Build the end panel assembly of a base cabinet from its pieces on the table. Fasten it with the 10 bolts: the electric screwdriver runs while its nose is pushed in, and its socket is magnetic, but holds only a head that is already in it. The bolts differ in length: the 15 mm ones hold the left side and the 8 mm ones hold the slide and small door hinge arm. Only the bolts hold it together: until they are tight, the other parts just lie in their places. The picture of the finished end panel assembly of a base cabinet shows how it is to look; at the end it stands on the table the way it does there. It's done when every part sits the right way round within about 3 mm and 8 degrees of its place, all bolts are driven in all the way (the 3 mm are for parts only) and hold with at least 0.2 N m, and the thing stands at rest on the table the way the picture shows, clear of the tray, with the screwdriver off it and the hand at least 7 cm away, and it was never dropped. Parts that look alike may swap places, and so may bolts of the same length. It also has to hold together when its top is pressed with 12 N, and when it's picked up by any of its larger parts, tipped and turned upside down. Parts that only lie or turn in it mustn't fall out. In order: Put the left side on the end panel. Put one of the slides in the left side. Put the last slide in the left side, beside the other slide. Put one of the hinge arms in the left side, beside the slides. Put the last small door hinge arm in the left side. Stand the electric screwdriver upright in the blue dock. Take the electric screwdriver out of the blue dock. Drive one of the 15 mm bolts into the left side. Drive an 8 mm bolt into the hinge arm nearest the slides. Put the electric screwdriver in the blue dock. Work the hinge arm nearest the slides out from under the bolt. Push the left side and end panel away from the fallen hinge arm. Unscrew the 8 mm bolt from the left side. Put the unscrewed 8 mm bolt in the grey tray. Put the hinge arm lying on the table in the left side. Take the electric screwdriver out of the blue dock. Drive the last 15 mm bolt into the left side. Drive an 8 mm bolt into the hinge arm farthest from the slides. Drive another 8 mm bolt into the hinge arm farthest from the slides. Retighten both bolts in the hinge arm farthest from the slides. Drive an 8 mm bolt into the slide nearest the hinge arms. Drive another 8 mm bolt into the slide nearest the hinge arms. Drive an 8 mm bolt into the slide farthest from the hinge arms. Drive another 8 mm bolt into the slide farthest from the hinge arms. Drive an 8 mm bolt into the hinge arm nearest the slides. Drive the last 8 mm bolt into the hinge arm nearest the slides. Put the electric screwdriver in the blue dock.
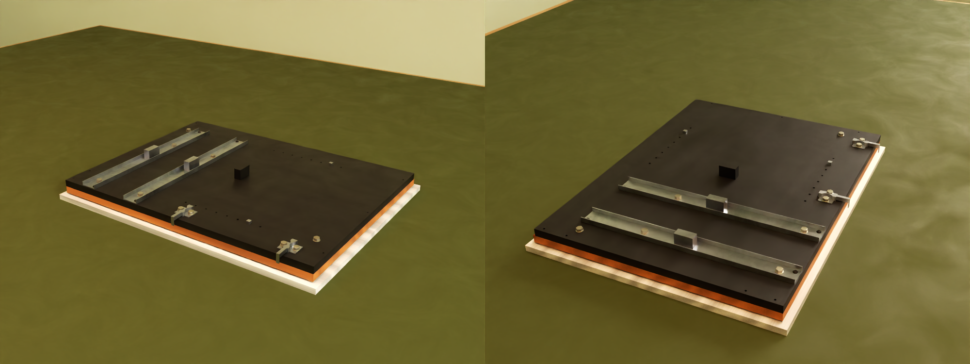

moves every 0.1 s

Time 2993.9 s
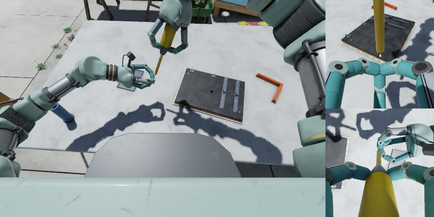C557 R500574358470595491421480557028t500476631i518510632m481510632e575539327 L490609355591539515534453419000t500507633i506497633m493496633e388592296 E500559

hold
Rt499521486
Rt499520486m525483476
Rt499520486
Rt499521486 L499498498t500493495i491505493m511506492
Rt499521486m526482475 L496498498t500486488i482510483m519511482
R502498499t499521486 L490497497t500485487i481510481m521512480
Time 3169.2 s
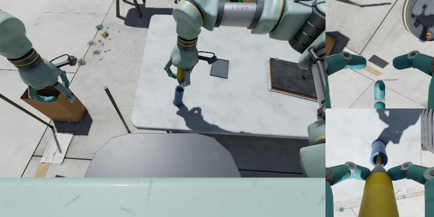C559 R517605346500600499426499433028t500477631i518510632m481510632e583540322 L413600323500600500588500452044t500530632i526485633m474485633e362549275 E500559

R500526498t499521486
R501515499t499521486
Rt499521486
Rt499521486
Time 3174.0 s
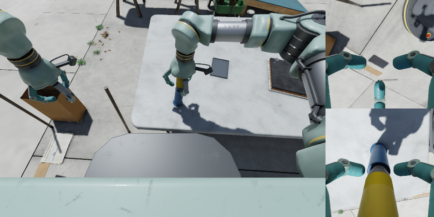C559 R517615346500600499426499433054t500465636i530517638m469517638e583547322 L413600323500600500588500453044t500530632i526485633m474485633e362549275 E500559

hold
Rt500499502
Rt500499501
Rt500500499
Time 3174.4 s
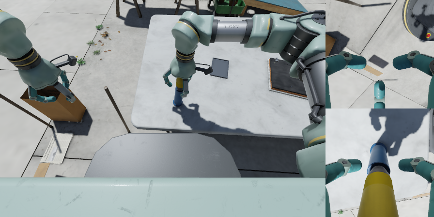C559 R517615346500600499426499433064t500461642i535520642m465520642e583547322 L413600323500600500588500453044t500530632i526485633m474485633e362549275 E500559

Rt500499500
R501498499t500496504i503501504m497502504
R501497499
R501494499t500495504i504502504m496503504
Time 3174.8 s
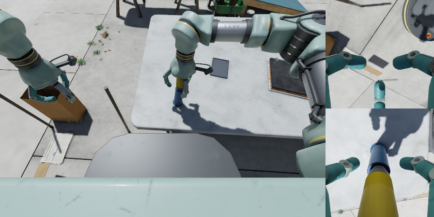C559 R517615346500600499426499433070t500457645i537521645m463521645e583547322 L413600323500600500588500452044t500530632i526485633m474485633e362549275 E500559

R500490499t500496502i504502502m496502502
R500485499t500496501m497502501
R501480498
R501474498i501501500
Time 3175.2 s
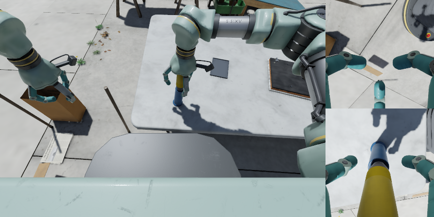C559 R517611346500600499426499433079t500452647i541523647m459524647e583545322 L413600323500600500588500452044t500530632i526485633m474485633e362549275 E500559

R501468499
R500462499
R501456499
R501451500
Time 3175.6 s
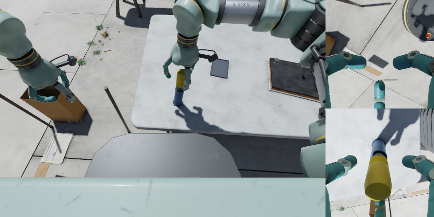C559 R517601346500600499426499433079t500452647i541524647m459524647e583538322 L413600323500600500588500453044t500530632i526485633m474485633e362549275 E500559

R501448499
R501448499
R500451499
R500457499
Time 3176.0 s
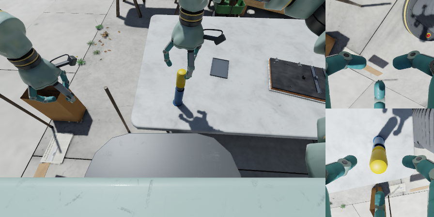C559 R517586346500600499426499433079t500452647i541524647m459524647e583528320 L413600323500600500588500453044t500530632i526485633m474485633e362549275 E500559

R500466499
R500476499
R501486499
hold
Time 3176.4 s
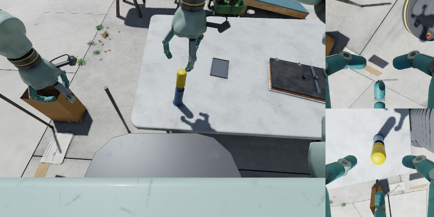C559 R517578346500600499426499433079t500452647i541524647m459524647e582523319 L413600323500600500588500453044t500530632i526485633m474485633e362549276 E500559

hold
R501498499
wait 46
E495500
E476500
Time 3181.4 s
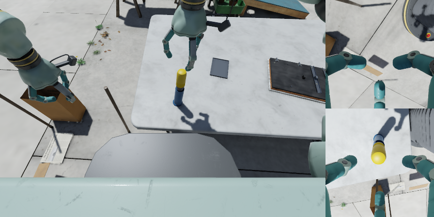C559 R517577347500600499426499433079t500452647i541524647m459524647e581522319 L413600323500600500588500453044t500530632i526485633m474485633e362549275 E500559

E449500
E427500
E424500
E444500
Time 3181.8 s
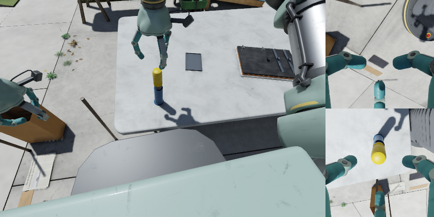C559 R494581346500600499441499419079t500452647i541524647m459524647e563526333 L397603302500600500596500472044t500530632i526485633m474485633e357553245 E486559

hold
hold
hold
hold
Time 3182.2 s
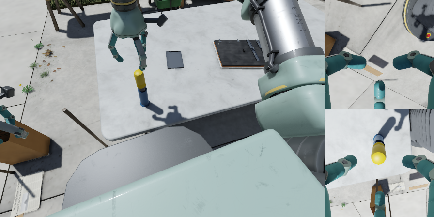C559 R477578347500600499454499411079t500452647i541524647m459524647e547523343 L388600289500600500599500486044t500530632i526485633m474485633e356550227 E480559

hold
hold
hold
hold
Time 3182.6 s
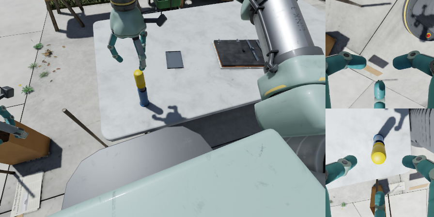C559 R477578347500600499454499411079t500452647i541524647m459524647e547523343 L387600289500600500599500486044t500530632i526485633m474485633e356550226 E480559

hold
hold
hold
hold
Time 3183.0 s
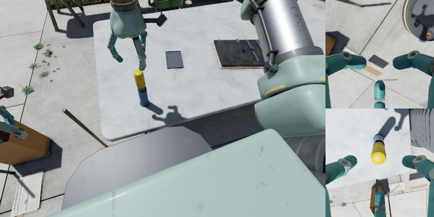C559 R477578347500600499454499411079t500452647i541524647m459524647e547523343 L387600289500600500599500486044t500530632i526485633m474485633e356550226 E480559

done
